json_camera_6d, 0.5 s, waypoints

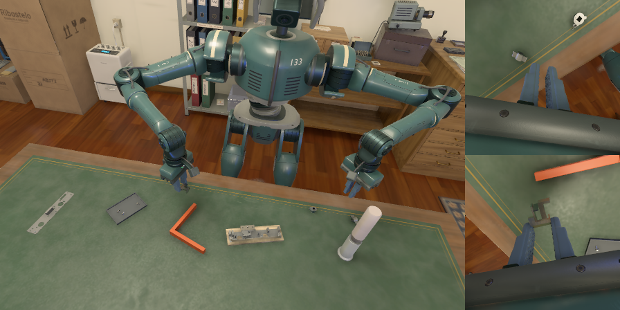R -176 100 915, -3 70 72, -49 62 -62, 24. L 384 120 881, -6 73 68, -50 -61 62, 11. Base. Camera 796, 6 -73 -68
{"right": {"position": [-0.176, 0.100, 0.915], "rotation": [0.871, 0.367, -0.327, -0.490, 0.616, -0.617], "gripper": 0.024}, "left": {"position": [0.384, 0.120, 0.881], "rotation": [-0.867, 0.299, -0.399, -0.495, -0.611, 0.618], "gripper": 0.011}, "base": [0.000, 0.000, 0.000]}

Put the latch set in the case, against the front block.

{"right": {"position": [0.004, 0.150, 0.882], "rotation": [0.493, 0.645, -0.584, -0.870, 0.363, -0.333], "gripper": 0.000}, "left": {"position": [0.384, 0.120, 0.881], "rotation": [-0.867, 0.299, -0.400, -0.495, -0.611, 0.617], "gripper": 0.011}, "base": [0.000, 0.000, 0.000]}
